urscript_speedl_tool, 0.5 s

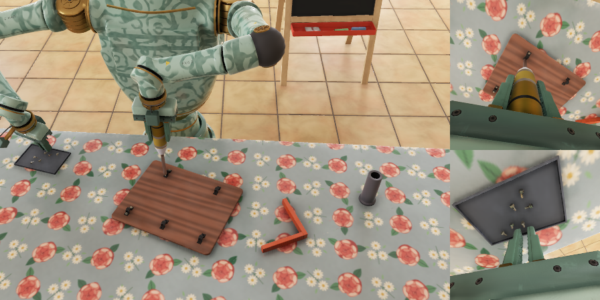R -590 985 1002, 11 97 22, -90 1 43, 10. L -192 834 886, 0 100 -1, 100 0 -8, 37. Base. Camera 1012, -1 71 71, 100 1 0

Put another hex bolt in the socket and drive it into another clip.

speedl(in_tool([0.004, 0.000, 0.017, 0.00, 0.00, 0.00]), a=5) # right
rq_move(232) # right
speedl(in_tool([0.001, -0.001, 0.002, 0.00, 0.00, 0.00]), a=5) # left
rq_move(193) # left
set_base([0.000, 0.000, 0.000])
